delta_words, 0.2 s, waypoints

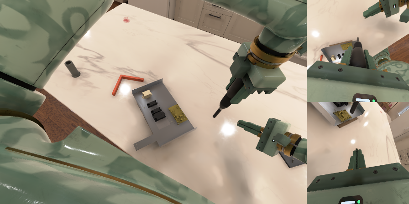R 330 490 210, -53 51 68, 23 -69 69, 2. L 219 315 226, -1 100 0, 0 0 -100, 35. Base. Head 28 58. Camera 599, 0 85 53, 100 0 0

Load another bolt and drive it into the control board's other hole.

R left 28 up 2 tipnear 6 cw 10 tipleft 20 close 2 L right 14 up 6 near 2 cw 4 close 10 B500500500 E500500
